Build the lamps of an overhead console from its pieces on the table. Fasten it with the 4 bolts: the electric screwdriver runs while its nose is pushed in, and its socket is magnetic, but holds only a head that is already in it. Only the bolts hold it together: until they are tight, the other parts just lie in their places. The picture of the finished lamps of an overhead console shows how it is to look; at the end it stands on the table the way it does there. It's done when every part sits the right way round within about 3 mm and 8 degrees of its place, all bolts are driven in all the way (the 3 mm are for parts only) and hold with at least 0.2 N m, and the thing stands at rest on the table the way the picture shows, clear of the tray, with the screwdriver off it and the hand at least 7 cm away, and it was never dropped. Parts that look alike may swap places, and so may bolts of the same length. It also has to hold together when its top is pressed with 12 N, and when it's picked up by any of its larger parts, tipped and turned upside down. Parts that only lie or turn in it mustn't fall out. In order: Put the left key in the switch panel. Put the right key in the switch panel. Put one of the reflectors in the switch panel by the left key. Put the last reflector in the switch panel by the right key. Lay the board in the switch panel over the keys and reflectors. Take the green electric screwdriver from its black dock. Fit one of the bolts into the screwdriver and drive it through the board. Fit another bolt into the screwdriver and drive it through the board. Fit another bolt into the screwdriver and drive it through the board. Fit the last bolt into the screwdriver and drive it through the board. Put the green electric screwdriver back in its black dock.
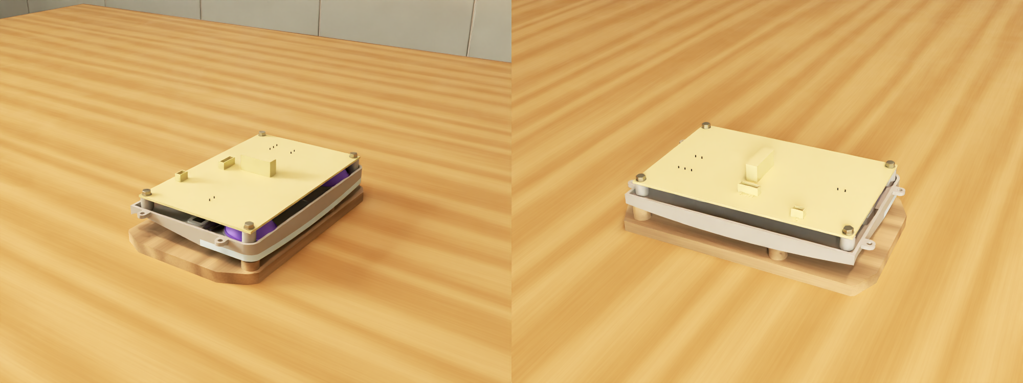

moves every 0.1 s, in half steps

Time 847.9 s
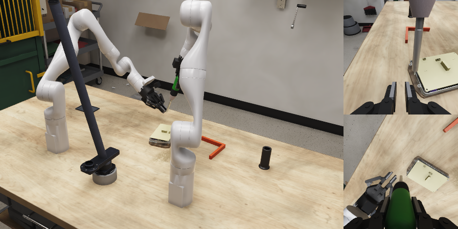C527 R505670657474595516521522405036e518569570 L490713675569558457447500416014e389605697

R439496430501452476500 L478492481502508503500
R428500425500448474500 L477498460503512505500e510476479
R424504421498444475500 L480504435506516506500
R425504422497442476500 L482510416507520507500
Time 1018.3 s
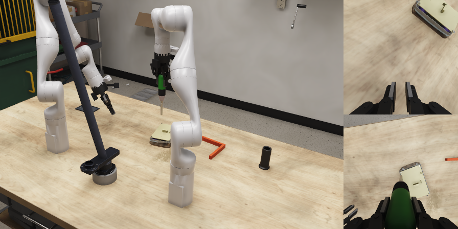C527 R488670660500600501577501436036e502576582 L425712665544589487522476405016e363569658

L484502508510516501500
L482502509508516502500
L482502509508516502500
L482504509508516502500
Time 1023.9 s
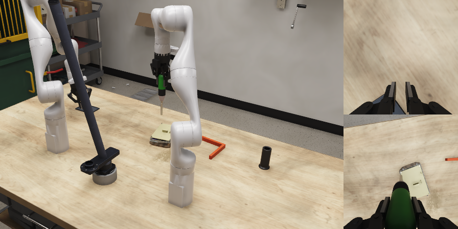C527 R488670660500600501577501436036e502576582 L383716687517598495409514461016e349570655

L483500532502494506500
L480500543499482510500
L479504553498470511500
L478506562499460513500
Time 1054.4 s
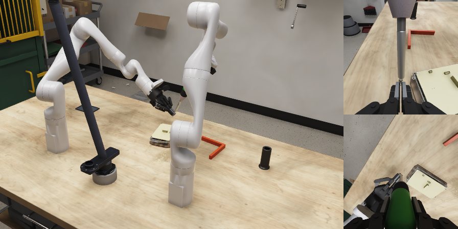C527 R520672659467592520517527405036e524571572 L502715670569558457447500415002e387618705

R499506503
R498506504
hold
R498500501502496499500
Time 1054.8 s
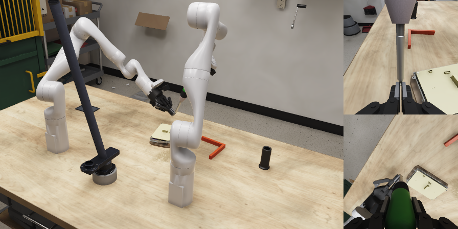C527 R520673660468592520517526405036e525571573 L502715670569558457447500415002e387618705

R499502498507482496500
R499502498510470494500
R500502500512464492500
R498502501512464492500
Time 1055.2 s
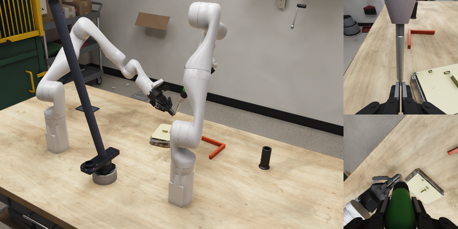C527 R520674660468593520536531412036e526571572 L502715670569558457447500415002e387618705

R497500502513464494500
R497500499513464494500
R496500498513464494500
R498500497512464492500
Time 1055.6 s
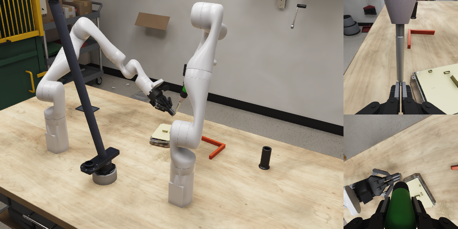C527 R519673659468592520560536429036e528571571 L502715670569558457447500415002e387618705

R501502497512464492500
R503502498512466492500
R503504498512466492500
R503504501512464492500
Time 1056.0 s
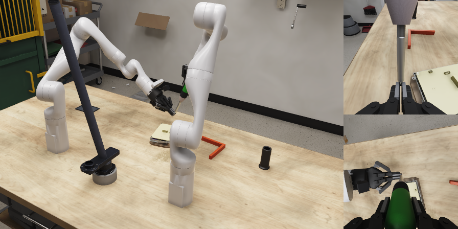C527 R519674659467592521578539451036e530571570 L502715670569558457447500415002e387618705

R502502503511464491500
R502500503511466491500
R501500502511466491500
R500500500514466491500
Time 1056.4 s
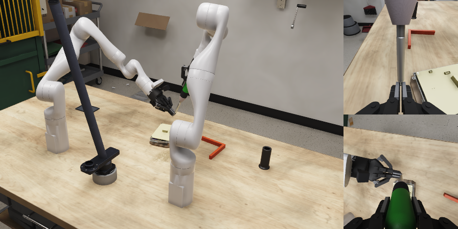C527 R520674660467592520590537477036e533572571 L502715670569558457447500415002e387618705

R499500498514464491500
R499500498514464491500 L499498498
R499500498511466491500
R502502499512466492500
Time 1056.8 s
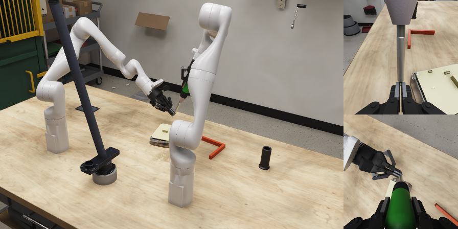C527 R520674659467592520594532506036e535572570 L502715670569558457447500415002e387618705

R502502499512464492500
R501502502510472494500
R499502503502492496500
R498502504497506499500
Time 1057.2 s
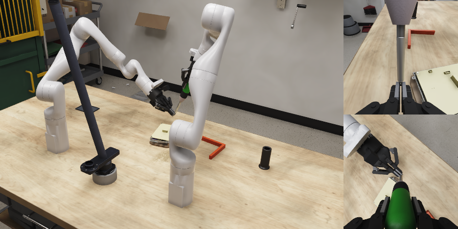C527 R520674659467592520593528525036e537572570 L502715670569558457447500415002e387618705

R498502501500502500500
R499502498
R499502498497508499500
R499502503494514502500
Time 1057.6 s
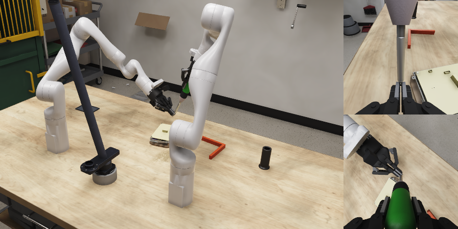C527 R520674659467592520593529521036e536572570 L502715670569558457447500415002e387618705

R501502502498504501500
R500502500502496499500
R497502499502496496500
R497502499501498497500
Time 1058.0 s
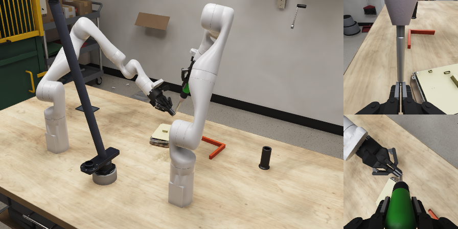C527 R520674659467592520593529521036e536572570 L502715670569558457447500415002e387618705

R500502500
hold
hold
hold
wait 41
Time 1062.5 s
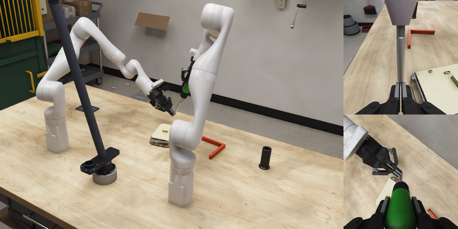C527 R520674659467592520593529521036e536572570 L502715670569558457447500415002e387618705

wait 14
R499500503
hold
R500496500500502500500
R502492496500506500500
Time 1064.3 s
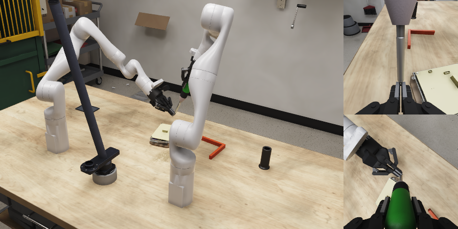C527 R520674659467592520594529520036e536572570 L502715670569558457447500415002e387618705

R504490495497510502500
R504488495495514503500
R506486494495518503500
R504486495495516503500
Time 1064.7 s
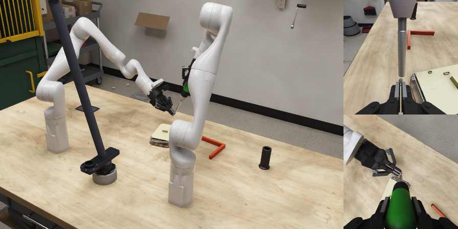C527 R520672658467592520594531510036e535571569 L502715670569557457447500415002e386618705

R502492496497510502500
R502494499498506501500 L500502500
R502496499 L500502500
hold
hold
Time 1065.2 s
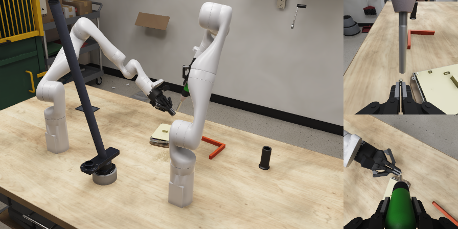C527 R521671658468592520595532504036e534571568 L502715670569558457447500415002e387618705

hold
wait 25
R498498501
R498500504
R496502505
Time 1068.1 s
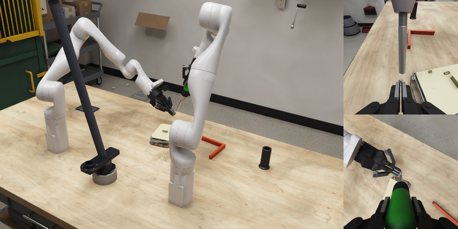C527 R521671658467592520595532504036e534571568 L502715670569558457447500415002e387618705

R495504508
R495506508
R496506505
R497506502
